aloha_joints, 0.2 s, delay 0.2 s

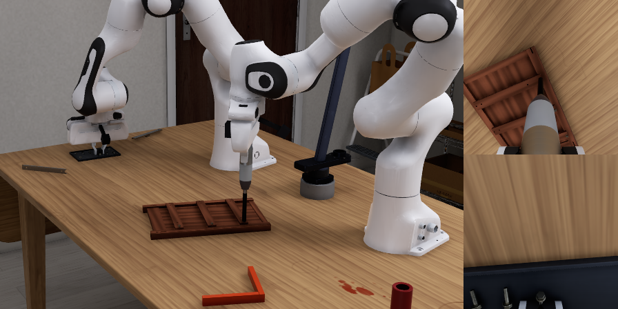R joints -2 32 -33 139 54 21 17, 386 -673 15, 0 0 -100, 99 -17 0, 2. L joints -80 33 118 156 -40 49 27, 334 103 207, 0 0 -100, 71 71 0, 32. Camera 1359 1529 774, -54 -78 -31, -83 56 2
[-1.390, 0.577, 2.068, 2.730, -0.697, 0.849, 0.475, 0.40, -0.039, 0.564, -0.573, 2.432, 0.943, 0.368, 0.291, 0.02]

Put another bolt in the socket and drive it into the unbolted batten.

[-1.391, 0.581, 2.072, 2.728, -0.694, 0.864, 0.473, 0.00, -0.002, 0.533, -0.604, 2.454, 0.911, 0.376, 0.325, 0.00]
